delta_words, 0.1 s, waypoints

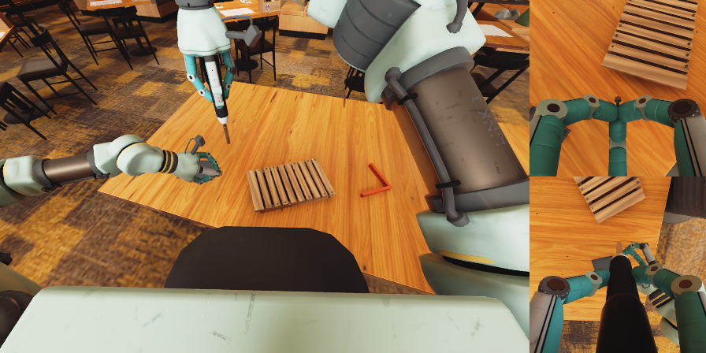R -105 217 379, 1 100 -1, -68 0 -73, 22, tips 0 -17 146, 21 13 146, -14 8 146. L -153 469 357, 62 71 34, 74 -38 -56, 0, tips 0 8 132, 7 -4 132, -7 -4 132. Base. Camera 607, 0 81 58, 100 0 0

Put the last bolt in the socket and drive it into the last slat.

R up 2 tipaway 0 close 14t502516491i473484482m523492486 L right 11 up 23 away 5 tipaway 7 cw 6 tipright 14 close 1t500498499i497502497m504502497 B500500500
